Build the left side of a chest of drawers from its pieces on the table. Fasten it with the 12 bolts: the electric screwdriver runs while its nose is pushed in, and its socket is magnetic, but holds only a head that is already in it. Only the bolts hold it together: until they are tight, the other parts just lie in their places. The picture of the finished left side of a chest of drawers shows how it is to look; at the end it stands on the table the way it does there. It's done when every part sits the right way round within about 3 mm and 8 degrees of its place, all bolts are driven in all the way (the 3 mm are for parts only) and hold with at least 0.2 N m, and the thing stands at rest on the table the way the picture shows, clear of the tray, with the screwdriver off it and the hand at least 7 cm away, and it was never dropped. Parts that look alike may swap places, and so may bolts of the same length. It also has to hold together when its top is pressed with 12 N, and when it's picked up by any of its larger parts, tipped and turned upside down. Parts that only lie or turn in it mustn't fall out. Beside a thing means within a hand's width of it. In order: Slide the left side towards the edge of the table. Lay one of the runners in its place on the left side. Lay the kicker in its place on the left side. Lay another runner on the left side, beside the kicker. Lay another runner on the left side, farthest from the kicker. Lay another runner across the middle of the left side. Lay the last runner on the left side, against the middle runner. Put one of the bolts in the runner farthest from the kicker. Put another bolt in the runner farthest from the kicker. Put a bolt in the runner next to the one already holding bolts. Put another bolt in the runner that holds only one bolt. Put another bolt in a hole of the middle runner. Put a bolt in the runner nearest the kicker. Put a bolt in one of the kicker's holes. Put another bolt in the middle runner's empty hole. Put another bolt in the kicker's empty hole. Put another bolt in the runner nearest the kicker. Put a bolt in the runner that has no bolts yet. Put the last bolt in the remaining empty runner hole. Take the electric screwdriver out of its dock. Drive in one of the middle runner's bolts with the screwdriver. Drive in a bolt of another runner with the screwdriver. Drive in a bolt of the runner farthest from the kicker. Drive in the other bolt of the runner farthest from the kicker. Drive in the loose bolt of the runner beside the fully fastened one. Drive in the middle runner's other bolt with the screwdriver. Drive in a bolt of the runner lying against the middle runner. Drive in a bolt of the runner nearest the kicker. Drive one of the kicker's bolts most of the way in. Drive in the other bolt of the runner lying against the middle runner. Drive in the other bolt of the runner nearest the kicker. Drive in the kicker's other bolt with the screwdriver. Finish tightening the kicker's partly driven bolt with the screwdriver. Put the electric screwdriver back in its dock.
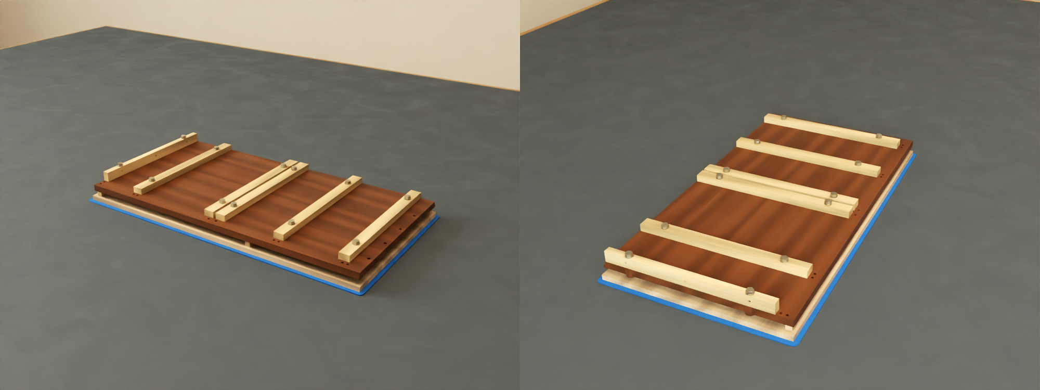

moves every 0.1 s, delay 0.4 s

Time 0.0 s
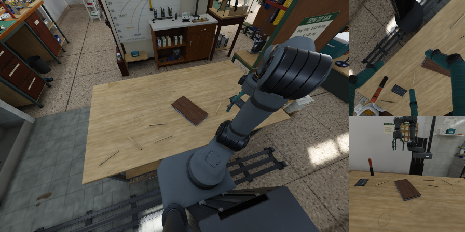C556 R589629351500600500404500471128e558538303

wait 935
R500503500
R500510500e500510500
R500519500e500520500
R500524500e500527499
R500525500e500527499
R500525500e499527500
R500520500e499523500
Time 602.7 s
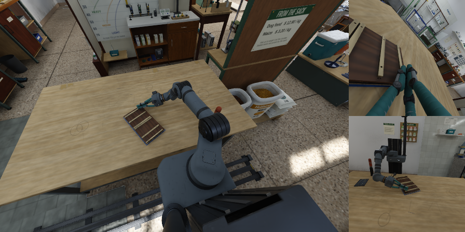C556 R425685399406529483471404495004e510619377

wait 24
R500502500
R500504500
hold
hold
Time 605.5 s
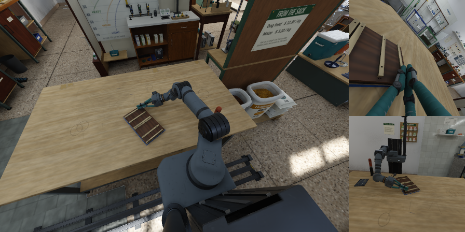C556 R425685399406529483471404495004e510619377

hold
hold
hold
hold
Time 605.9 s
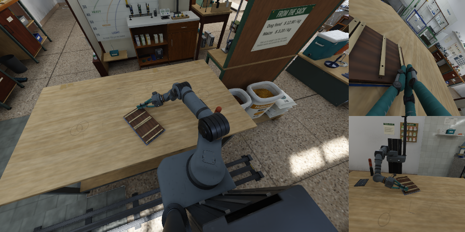C556 R425686400406529483471404495004e510620377

hold
hold
hold
hold
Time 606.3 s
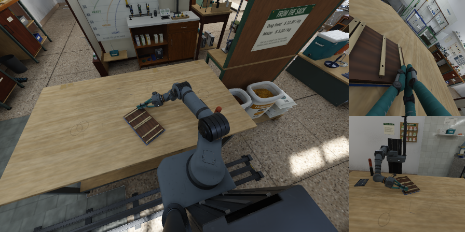C556 R425686399406529483471404495004e510620377

hold
hold
hold
hold
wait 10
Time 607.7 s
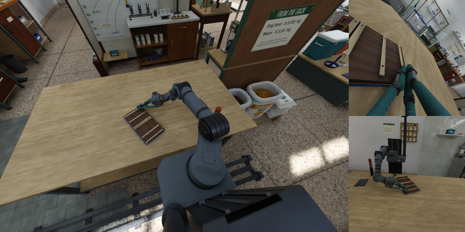C556 R425686399406529483471404495004e510620377

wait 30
R500500500500500500514
R500499500500500500503
R500499500500500500507
hold
hold
hold
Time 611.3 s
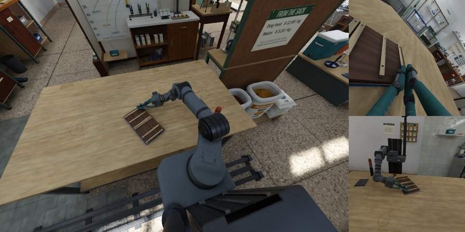C556 R425686399406529483471404495008e510619377

hold
R500499500
hold
R500498500500500500504
